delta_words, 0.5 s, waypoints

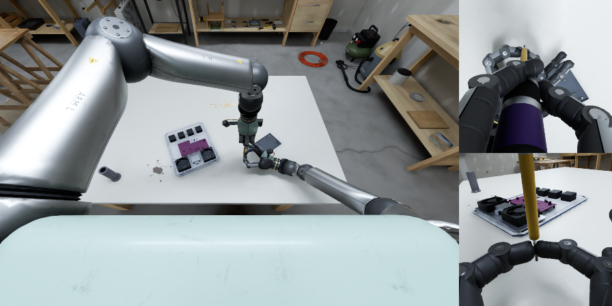R 72 680 378, -94 3 34, 34 1 94, 0, tips 0 -10 129, 23 77 145, 0 7 131, -23 78 145. L 73 558 391, 4 100 6, 6 -6 100, 24, tips 0 9 144, 23 -2 147, 0 -33 146, -23 10 139. Base. Head 0 60. Camera 749, 0 87 50, 100 0 0

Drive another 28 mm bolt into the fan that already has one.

R right 0 tipaway 0 open 10t500496500i500520488m500507500r500522486 L up 1 close 15t500481490i500501499m500527491r500501500 B500500500
